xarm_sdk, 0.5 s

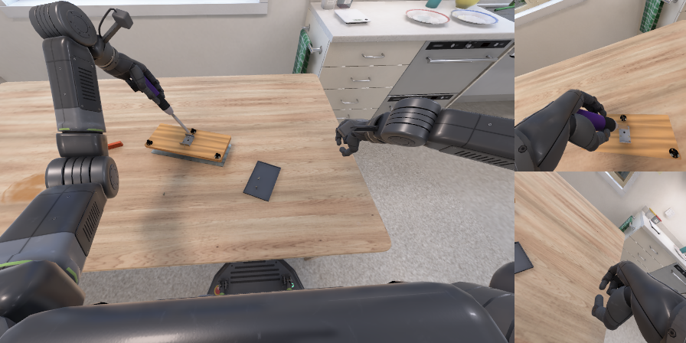R 441 -286 143, 0 0 -100, 100 0 0, 2, tips 18 34 107, 18 60 108, 7 43 74, -10 40 66, -21 39 60. L 616 280 222, -20 -34 -92, -96 -13 26, 23, tips 15 -27 124, 24 -65 125, 6 -66 124, -10 -42 57, -22 -42 51. Base. Head -3 53. Camera 107 -5 561, 53 -4 -84, -6 -100 0
right.set_servo_cartesian([441.2, -285.8, 142.8, -179.8, -0.2, 90.2])
right.set_gripper_position(22)
right.move_thumb(17.6, 34.1, 106.6)
right.move_index(18.5, 60.0, 107.8)
right.move_middle(6.6, 43.2, 73.7)
right.move_ring(-9.7, 40.0, 66.1)
right.move_little(-21.2, 39.1, 59.5)
left.set_servo_cartesian([615.8, 279.8, 221.8, 164.2, -17.6, -77.3])
left.set_gripper_position(203)
left.move_thumb(15.4, -27.2, 123.6)
left.move_index(23.9, -64.6, 124.7)
left.move_middle(5.7, -65.7, 124.3)
left.move_ring(-10.2, -42.3, 56.7)
left.move_little(-21.9, -41.8, 51.0)
base.move(0.0, 0.0, 0.0)
head.move(-3.4, 52.8)

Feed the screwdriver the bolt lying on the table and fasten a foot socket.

right.set_servo_cartesian([441.1, -285.8, 142.8, -179.9, -0.2, 90.2])
right.set_gripper_position(24)
right.move_thumb(17.6, 33.8, 106.3)
right.move_index(17.8, 60.6, 108.3)
right.move_middle(6.6, 43.3, 73.1)
right.move_ring(-9.7, 40.0, 66.2)
right.move_little(-21.1, 39.2, 60.0)
left.set_servo_cartesian([614.7, 276.2, 224.4, 165.2, -15.8, -77.1])
left.set_gripper_position(72)
left.move_thumb(17.4, -49.4, 116.7)
left.move_index(22.2, -54.4, 121.6)
left.move_middle(6.2, -57.2, 121.0)
left.move_ring(-10.0, -42.1, 56.4)
left.move_little(-21.5, -41.8, 50.9)
